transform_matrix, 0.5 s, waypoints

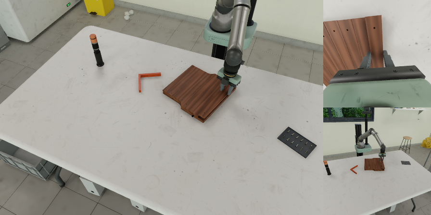R 638 201 817, 0 -1 -100, 28 96 -1, 35. Base. Camera 1634 326 1849, -56 -29 -77, -42 91 -3
matrix: -0.959 0.284 0.002 0.638 0.284 0.959 -0.007 0.201 -0.004 -0.006 -1.000 0.817; gripper: 0.035
base: 0.000 0.000 0.000

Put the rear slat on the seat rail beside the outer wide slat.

matrix: -0.957 0.290 0.001 0.637 0.290 0.957 -0.004 0.201 -0.002 -0.003 -1.000 0.815; gripper: 0.022
